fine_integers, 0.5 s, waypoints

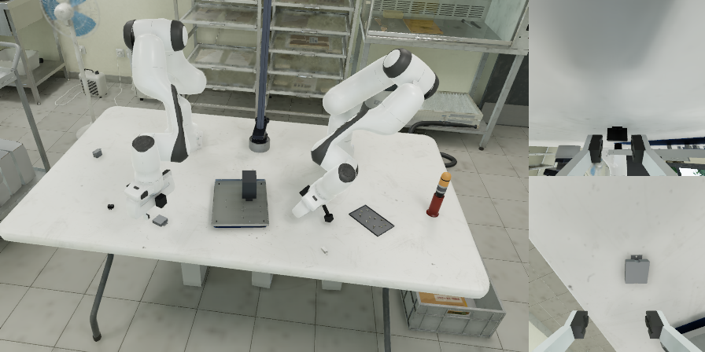R 611 -293 91, 0 0 -100, -92 40 0, 61. L 415 232 20, -29 -46 -84, 85 -53 -1, 30. Camera 1648 196 1075, -80 -8 -60, -13 99 4
61072,-29304,9143,17215,-26273,75,6100,41524,23203,2003,24309,13531,-7152,2998

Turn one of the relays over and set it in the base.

61071,-29314,9150,17215,-26274,76,6100,41302,22604,5386,25281,14099,-5446,4399
